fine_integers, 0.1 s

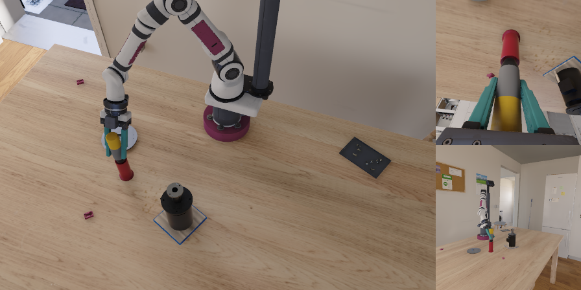R 333 -241 143, 50 7 -86, -14 99 0, 38. Camera 844 283 1118, -54 -20 -82, -34 94 -1
33261,-24124,14305,-1869,26101,503,3752

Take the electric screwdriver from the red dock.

33268,-24151,14352,-1874,26089,470,0
